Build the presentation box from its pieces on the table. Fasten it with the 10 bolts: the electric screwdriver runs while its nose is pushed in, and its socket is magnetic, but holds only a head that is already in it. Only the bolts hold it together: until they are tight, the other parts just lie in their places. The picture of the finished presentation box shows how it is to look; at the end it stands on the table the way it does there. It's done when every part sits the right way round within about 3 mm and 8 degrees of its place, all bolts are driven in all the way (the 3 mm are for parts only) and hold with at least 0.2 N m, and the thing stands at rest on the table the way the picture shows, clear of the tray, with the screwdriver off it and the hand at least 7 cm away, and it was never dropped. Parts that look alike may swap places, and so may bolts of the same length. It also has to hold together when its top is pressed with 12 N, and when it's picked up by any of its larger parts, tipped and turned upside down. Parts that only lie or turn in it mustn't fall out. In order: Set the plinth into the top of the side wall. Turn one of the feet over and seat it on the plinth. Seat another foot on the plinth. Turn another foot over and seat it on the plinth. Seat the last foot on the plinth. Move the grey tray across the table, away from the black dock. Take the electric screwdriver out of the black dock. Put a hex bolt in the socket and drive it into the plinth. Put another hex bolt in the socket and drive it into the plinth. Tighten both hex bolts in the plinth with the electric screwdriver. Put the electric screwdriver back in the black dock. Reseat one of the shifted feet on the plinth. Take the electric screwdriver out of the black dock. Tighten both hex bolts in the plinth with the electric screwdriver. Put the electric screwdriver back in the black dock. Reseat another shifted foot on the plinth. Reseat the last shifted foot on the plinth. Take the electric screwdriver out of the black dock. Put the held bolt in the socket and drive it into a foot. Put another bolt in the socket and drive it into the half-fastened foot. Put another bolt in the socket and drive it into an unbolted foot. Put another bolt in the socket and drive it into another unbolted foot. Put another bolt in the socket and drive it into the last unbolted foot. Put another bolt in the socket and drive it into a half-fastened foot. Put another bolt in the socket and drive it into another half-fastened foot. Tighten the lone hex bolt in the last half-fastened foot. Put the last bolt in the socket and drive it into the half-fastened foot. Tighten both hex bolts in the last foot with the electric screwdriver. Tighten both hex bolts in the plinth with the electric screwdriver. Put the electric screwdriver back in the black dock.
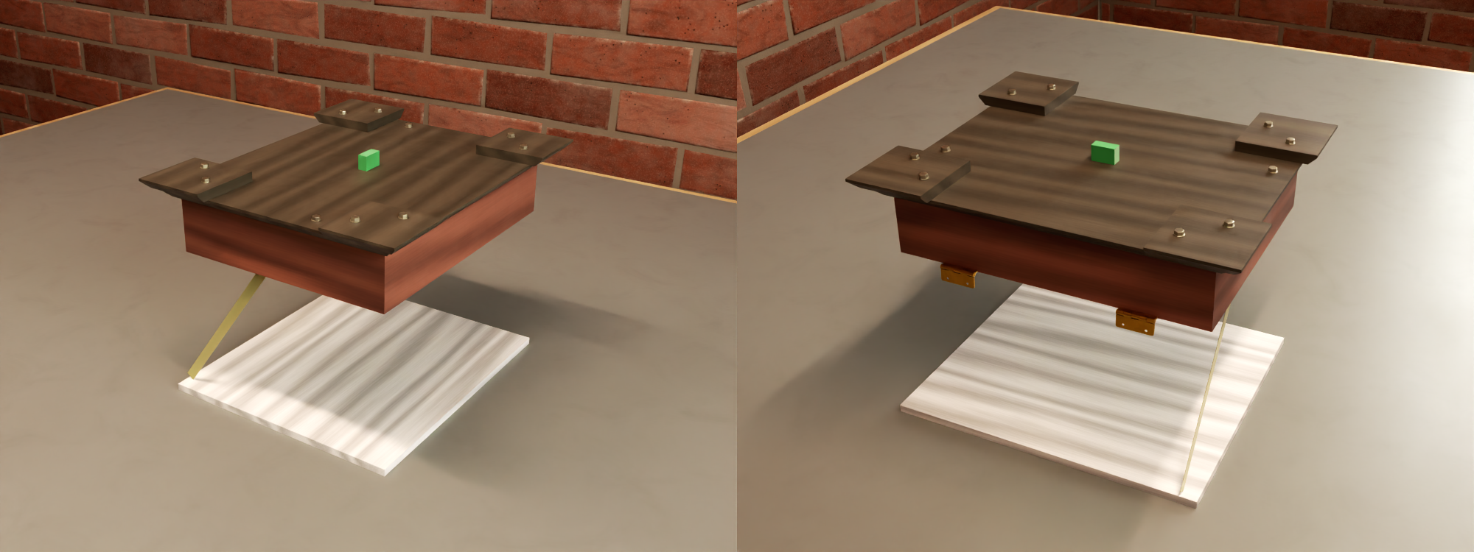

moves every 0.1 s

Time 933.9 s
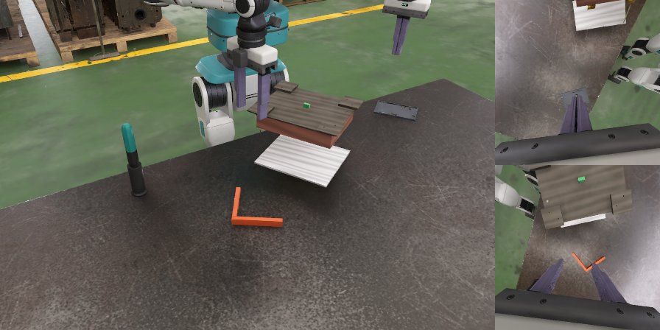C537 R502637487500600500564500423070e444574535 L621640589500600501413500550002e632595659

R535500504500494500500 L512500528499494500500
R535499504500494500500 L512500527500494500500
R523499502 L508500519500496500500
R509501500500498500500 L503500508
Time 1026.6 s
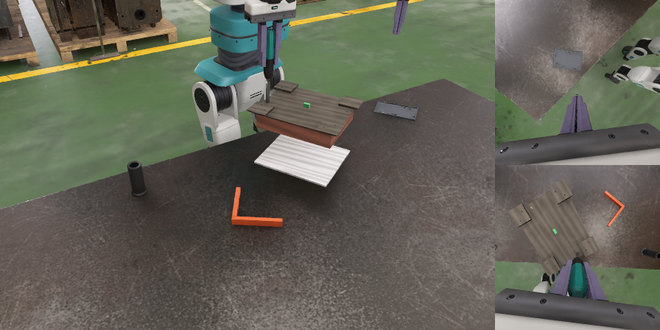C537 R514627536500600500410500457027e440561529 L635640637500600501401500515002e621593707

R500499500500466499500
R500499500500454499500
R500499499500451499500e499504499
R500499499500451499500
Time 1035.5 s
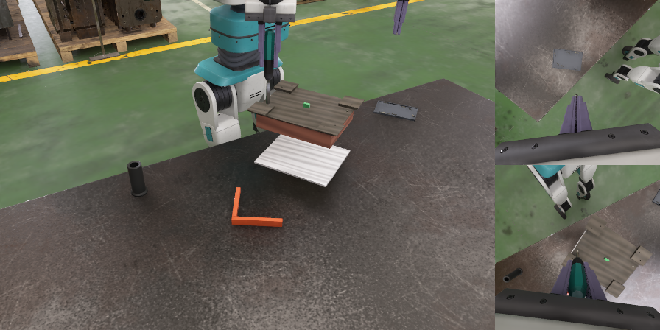C537 R515626532500600500600500490027e441568526 L635640637500600501401500515002e621593707

hold
R500499500
hold
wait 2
R500500500
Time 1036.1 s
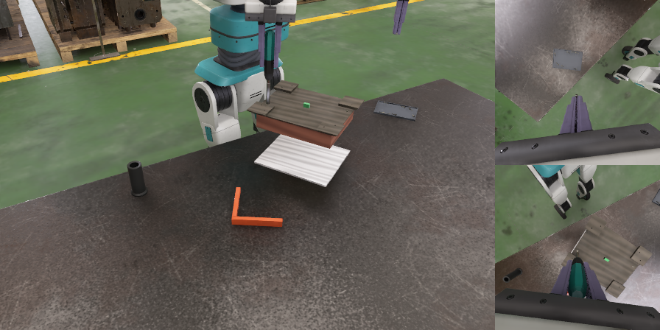C537 R515626532500600500600500490027e441568526 L635640637500600501401500515002e621593707

R499501500
hold
hold
hold
hold
hold
hold
R500500500
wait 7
R500500500
hold
hold
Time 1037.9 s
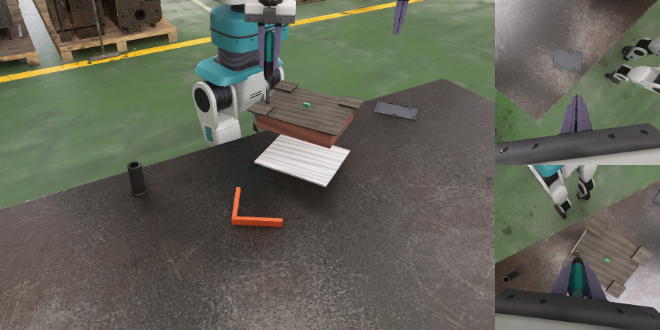C537 R515627532500600500600500490027e441569526 L635640637500600501401500515002e621593707

hold
hold
hold
hold
hold
hold
hold
hold
hold
hold
hold
hold
R500501500
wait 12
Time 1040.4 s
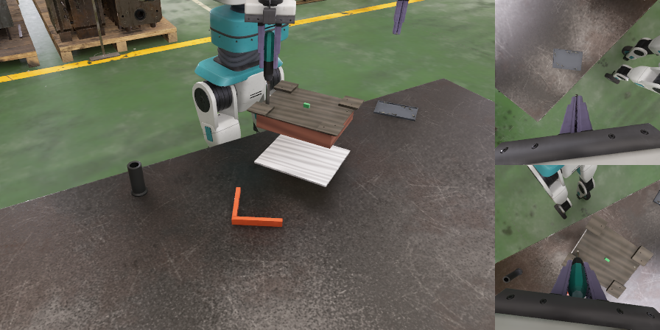C537 R515627532499600500599501490027e441569526 L635640637500600501401500515002e621593707

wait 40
R500499500
R500498500
R500496500
R500494500
R500494500
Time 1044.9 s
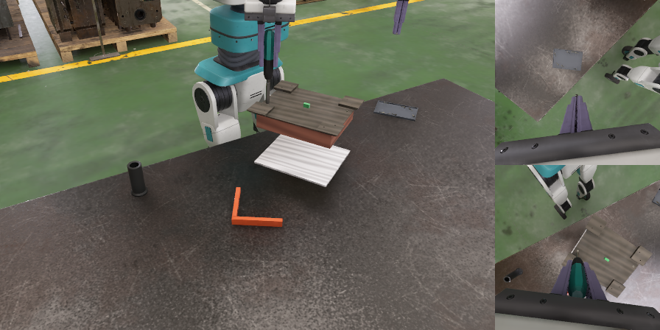C537 R515626532500600500600500490027e441568526 L635640637500600501401500515002e621593707

R500496500
R500497500
hold
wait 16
R501500500
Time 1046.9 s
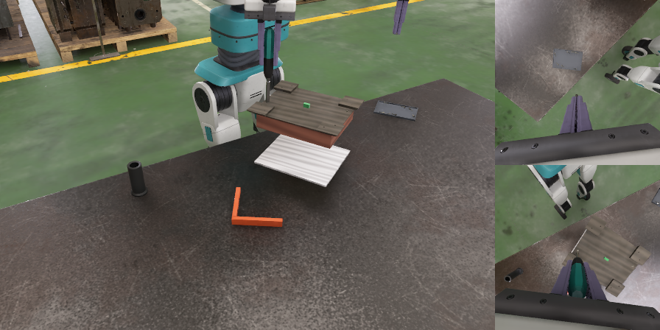C537 R515625532500600500600500490027e441568526 L635640637500600501401500515002e621593707

hold
R500501500
R500500501
R500500503
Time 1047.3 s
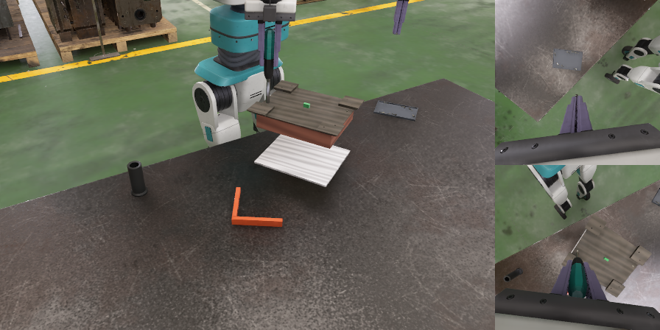C537 R515625532500600500599500490027e441568526 L635640637500600501401500515002e621593707

R500499504
R500499504
R500499503
hold
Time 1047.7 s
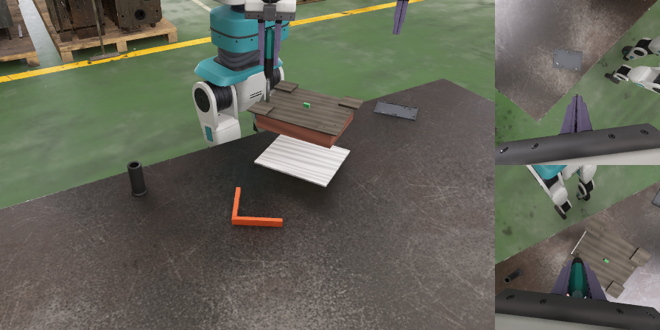C537 R515625534500600500599500490027e441568526 L635640637500600501401500515002e621593707

hold
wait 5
R500501501
R499503501500506500500
R499503501500516500500e498497502
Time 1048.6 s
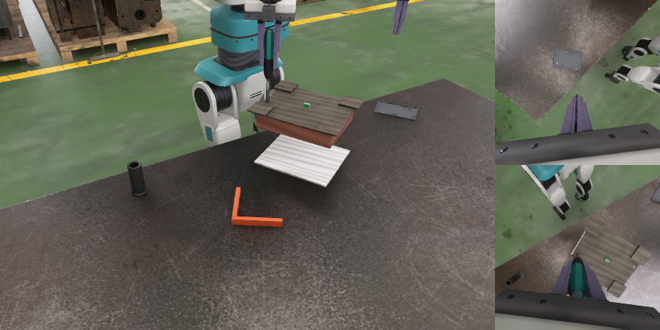C537 R515626534500600500599500483027e441568526 L635640637500600501401500515002e621593707

R499502501500524500500
R498502501500527500500
R498502501500528500500
R498501501501528500500
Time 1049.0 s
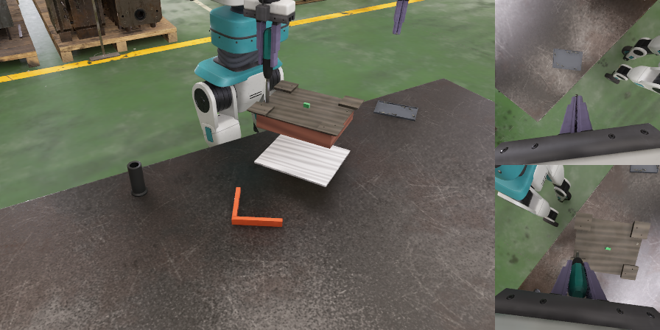C537 R514626534500600500584500445027e440567527 L635640637500600501401500515002e621593707

R498502501501527500500
R499502501501527500500e498496501
R499502500500527500500
R500502501500528500500
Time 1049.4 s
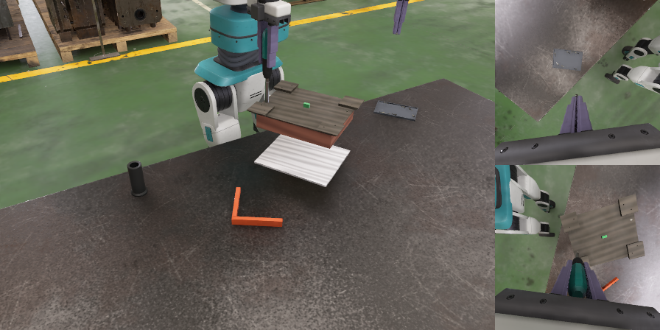C537 R514626534500600500554500416027e439566527 L635640637500600501401500515002e621593707

R500502501500528500500
R500502501500527500500
R500502502500525500500
R500502502501522500500
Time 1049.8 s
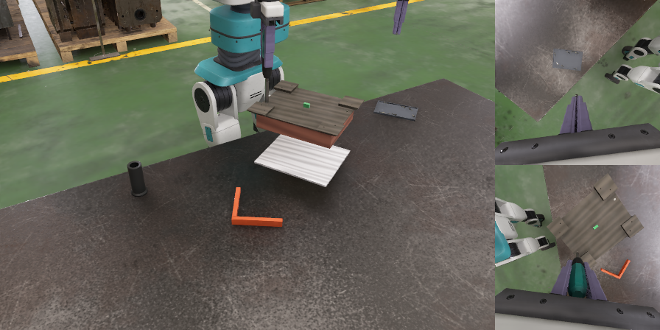C537 R514626535500600500518500402027e439565528 L635640637500600501401500515002e621593707

R500502501501516500500
R500502501500508500500
hold
hold
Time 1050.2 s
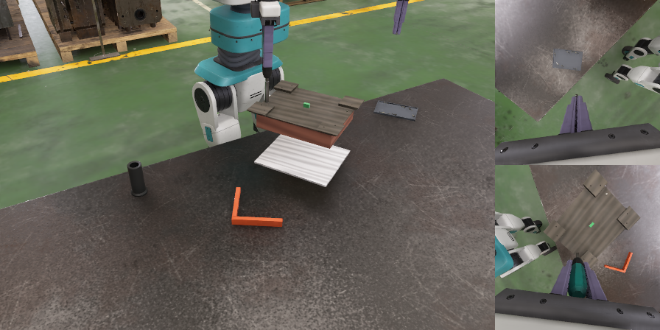C537 R514626535500600499507499400027e439565528 L635640637500600501401500515002e621593707

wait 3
R500500500
R500499500e498497502
R500498500
R500497500
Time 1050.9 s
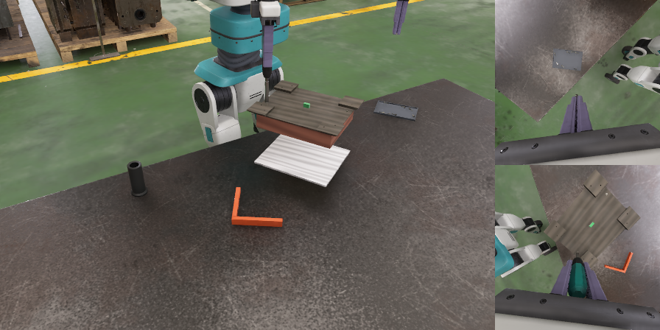C537 R513626535500600500507500400027e439564528 L635640637500600501401500515002e621594707

hold
R499499500
hold
hold
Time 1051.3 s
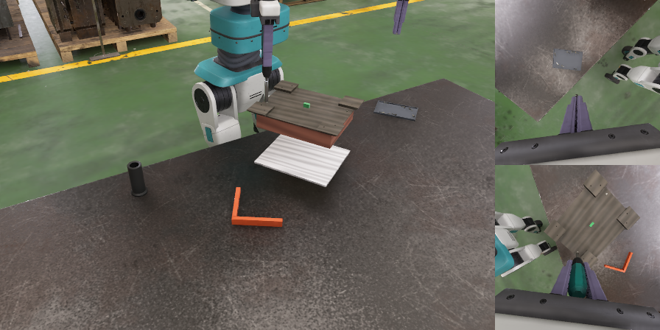C537 R513626535500600500507500400027e439564528 L635640637500600501401500515002e621594707

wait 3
R501501500
R501502500500498500500
R501502499500488500500
R502502499500478500500
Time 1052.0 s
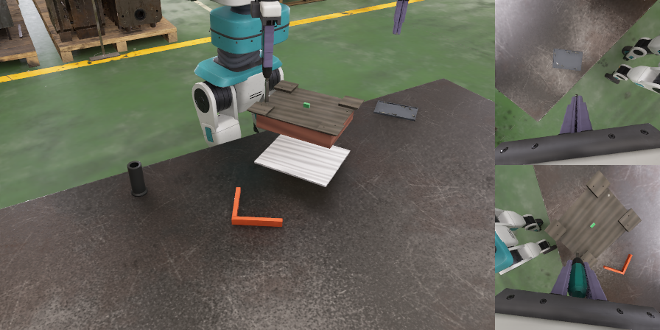C537 R514626535500600500515500401027e439565528 L635640637500600501401500515002e621594707

R501502499500474500500
R500502499500473499500
R500502499501473499500e498502499
R500502499500473500500
